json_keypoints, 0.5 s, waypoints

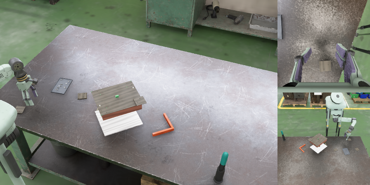R 608 166 99, -5 -21 -98, -96 -25 11, 74. Base. Camera -396 -983 1448, 66 29 -69, 39 -92 -1
{"arm": {"points": [613.9, 191.4, 215.6, 653.0, 177.6, 93.6, 562.3, 154.3, 103.5]}, "base": [0.0, 0.0, 0.000]}

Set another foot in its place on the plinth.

{"arm": {"points": [566.1, 264.7, 173.0, 611.0, 276.9, 52.8, 520.8, 250.0, 53.2]}, "base": [0.1, -0.1, 0.000]}
